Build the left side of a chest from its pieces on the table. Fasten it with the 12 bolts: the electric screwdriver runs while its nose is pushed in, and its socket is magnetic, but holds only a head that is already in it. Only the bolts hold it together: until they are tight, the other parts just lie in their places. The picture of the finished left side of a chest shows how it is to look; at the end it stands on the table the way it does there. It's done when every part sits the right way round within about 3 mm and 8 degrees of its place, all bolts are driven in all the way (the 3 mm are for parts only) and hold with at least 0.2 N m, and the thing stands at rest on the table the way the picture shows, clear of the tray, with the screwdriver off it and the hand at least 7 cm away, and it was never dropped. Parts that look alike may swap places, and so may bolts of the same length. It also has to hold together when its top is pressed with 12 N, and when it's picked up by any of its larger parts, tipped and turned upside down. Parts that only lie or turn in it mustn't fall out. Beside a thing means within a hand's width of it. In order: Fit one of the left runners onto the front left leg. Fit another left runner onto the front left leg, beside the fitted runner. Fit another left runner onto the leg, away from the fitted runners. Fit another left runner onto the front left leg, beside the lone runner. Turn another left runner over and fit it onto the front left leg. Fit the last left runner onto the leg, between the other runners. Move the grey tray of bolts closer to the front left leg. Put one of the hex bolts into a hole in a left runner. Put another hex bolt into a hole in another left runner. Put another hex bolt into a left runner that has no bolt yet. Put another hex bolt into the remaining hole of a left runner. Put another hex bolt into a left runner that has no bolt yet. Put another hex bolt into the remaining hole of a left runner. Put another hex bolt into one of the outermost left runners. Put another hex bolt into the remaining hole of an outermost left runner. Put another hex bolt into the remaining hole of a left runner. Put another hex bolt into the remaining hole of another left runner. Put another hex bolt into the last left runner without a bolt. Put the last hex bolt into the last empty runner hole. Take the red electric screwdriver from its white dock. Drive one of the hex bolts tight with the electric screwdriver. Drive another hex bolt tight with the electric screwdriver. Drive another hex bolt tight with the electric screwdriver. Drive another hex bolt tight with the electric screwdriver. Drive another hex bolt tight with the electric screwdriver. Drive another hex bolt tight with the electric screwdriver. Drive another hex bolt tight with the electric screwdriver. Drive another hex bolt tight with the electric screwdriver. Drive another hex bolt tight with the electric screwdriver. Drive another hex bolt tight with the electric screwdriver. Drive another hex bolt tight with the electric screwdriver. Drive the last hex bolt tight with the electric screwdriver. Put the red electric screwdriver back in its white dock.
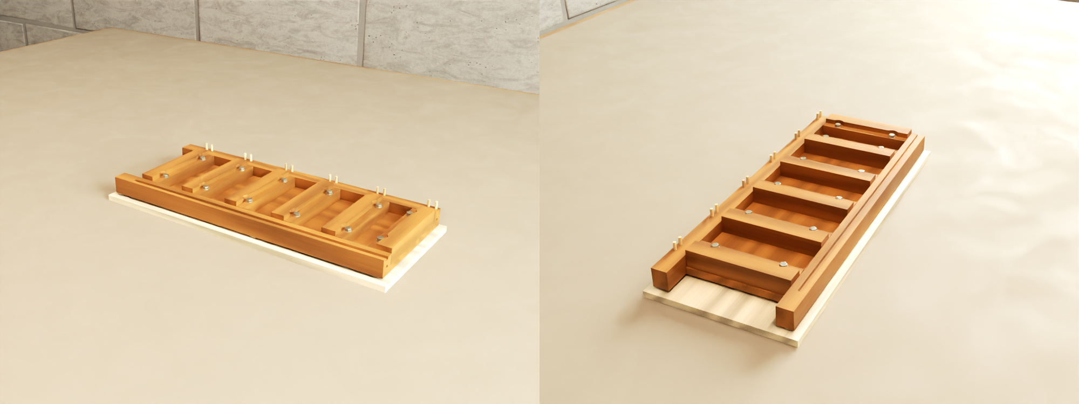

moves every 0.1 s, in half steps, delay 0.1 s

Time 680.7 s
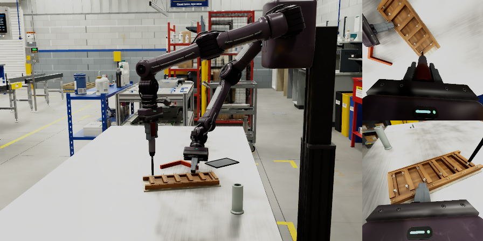C511 R511637658485551416401499517000e562536739 L468596645504600496444499417034e528500619

hold
L507498499
L509502500
L509508500
L508510502
L508512502
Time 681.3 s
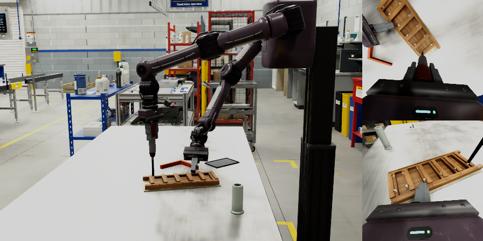C511 R511637658485551416401499517000e562536739 L469597645504600496444499417034e528501619

L507510499
L506510496
L505508498
L505510498
